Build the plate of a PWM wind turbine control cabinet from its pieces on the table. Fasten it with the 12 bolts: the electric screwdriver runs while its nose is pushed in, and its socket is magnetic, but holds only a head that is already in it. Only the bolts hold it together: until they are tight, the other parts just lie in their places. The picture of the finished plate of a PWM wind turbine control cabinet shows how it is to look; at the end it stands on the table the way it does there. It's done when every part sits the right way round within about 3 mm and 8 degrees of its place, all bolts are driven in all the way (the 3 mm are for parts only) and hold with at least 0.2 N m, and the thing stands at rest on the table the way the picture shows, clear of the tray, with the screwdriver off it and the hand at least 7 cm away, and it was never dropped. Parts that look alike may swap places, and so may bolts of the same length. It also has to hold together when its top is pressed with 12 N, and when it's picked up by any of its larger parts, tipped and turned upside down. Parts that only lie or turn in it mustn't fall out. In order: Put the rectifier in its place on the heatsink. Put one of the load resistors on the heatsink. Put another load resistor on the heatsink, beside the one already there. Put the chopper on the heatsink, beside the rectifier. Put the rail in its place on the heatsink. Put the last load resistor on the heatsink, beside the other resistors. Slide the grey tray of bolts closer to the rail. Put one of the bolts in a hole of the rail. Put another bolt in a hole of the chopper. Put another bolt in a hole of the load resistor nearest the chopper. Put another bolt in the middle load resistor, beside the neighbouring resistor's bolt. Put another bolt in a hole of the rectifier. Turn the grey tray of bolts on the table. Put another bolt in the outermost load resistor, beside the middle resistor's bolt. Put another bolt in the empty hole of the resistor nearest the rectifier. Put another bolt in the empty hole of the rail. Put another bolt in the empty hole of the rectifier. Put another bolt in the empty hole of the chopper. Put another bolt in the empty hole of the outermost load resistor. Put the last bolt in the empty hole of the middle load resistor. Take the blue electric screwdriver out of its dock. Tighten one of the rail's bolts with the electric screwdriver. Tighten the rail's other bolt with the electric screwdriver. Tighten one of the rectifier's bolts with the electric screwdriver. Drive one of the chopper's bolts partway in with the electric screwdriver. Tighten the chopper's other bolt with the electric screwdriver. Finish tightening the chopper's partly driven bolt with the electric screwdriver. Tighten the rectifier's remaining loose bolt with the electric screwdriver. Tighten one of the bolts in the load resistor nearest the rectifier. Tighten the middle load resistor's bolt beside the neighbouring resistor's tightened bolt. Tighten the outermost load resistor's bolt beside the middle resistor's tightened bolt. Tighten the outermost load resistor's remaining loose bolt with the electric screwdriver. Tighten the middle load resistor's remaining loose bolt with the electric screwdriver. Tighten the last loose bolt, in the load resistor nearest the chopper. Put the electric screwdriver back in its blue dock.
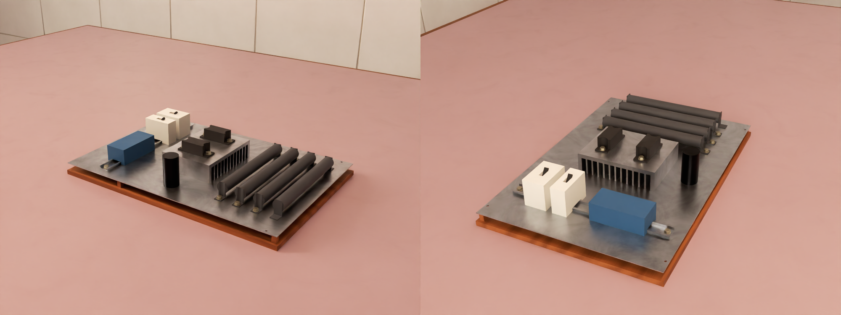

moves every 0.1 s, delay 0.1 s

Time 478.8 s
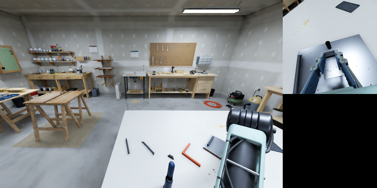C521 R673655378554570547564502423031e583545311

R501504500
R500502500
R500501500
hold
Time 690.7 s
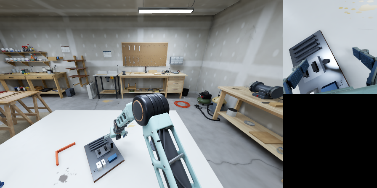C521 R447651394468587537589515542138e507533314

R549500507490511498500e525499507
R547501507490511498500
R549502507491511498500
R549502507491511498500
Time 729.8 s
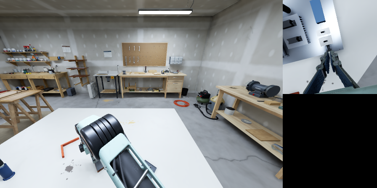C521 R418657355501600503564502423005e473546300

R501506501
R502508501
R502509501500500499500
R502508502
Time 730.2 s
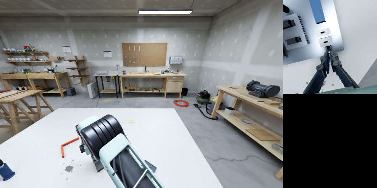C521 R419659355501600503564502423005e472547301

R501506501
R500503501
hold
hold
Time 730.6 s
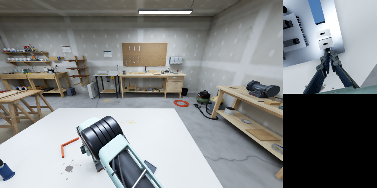C521 R419662356502600503564501423005e471549301

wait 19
R500500500499500501500
R500500500498500501500
R500501500
hold
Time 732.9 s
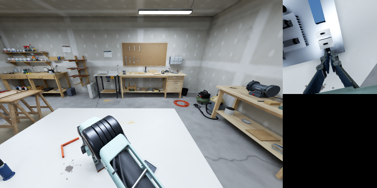C521 R419662356501600502564501423005e472549302

hold
R500501500
hold
R500501500
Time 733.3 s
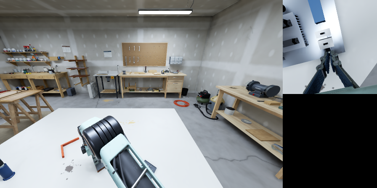C521 R419662356501600502564500423005e472549302

R500501500
R500502500
R500502500
hold
R500501500
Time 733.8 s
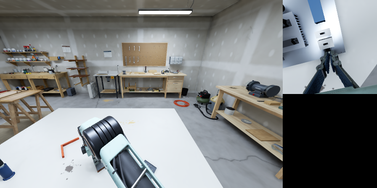C521 R419663356501600502564500423005e472550302

R500501500
R500501500
R500501500
R500502500
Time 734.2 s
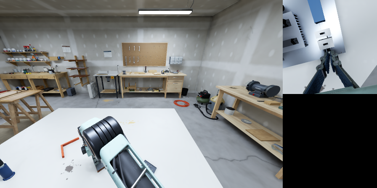C521 R419664356501600502564500423005e472550302

hold
hold
R500500500
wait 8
R499502500501500500500
R499503499
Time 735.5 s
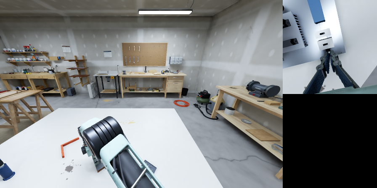C521 R419664356501600502564501423005e472550302

R499503500501500500500
hold
R499502499
hold
R500502499
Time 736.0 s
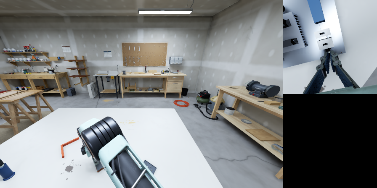C521 R419664356502600503564501423005e471550302

hold
R501502500
R500502501
R499502501
hold
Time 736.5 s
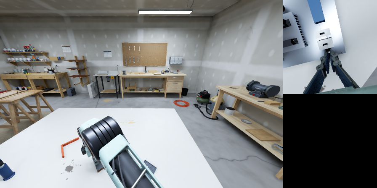C521 R419664356502600503564501423005e471550302

R499502500
hold
R500501500
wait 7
R500501500500500500514
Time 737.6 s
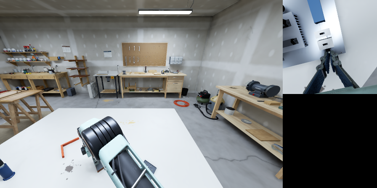C521 R419664356502600503564501423005e471550302

R500501500500500500505
hold
hold
hold
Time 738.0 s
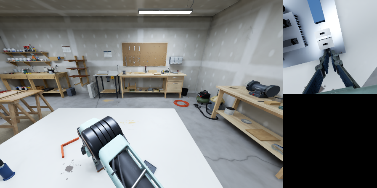C521 R419664356502600503564501423011e471550302

hold
hold
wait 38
R500501499
R499499499
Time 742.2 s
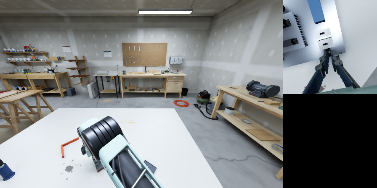C521 R419664356502600503564502423011e471550302

R499496499
R499492499
R500488499500500501500
R502485499499500502517
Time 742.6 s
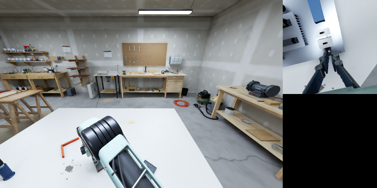C521 R419662355502600503564501423011e472549301

R508483498498501503500
R515481498497501506500
R523481496495501509500
R531482496493502511500
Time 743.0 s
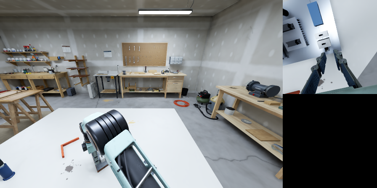C521 R422655355496600501563503422028e478541301

R536488495492502513500
R539492495491502514500
R540496496490502515500
R541498496489502515500
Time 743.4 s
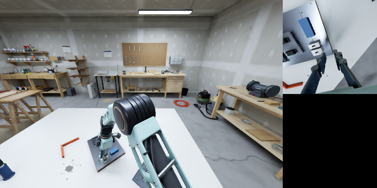C521 R438649353477597490560506420028e497530305

R541500495490502515500
R541500495490502515500e541501516
R541500495489502515500
R542501496489502515500
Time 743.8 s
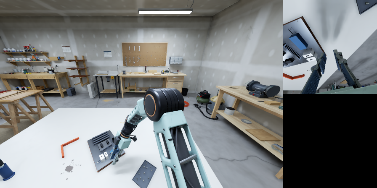C521 R456648351455587478555507417028e516527312

R541501495490501514500
R541501495490501514500
R541502494489501514500
R543503495489501514500
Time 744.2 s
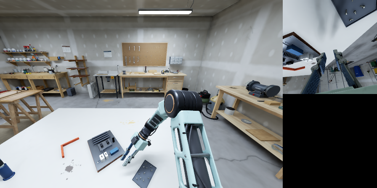C521 R475648349437570467552506415028e534532320

R541505495490501514500
R540509495490501514500
R537515496490501513500
R534520496491501511500
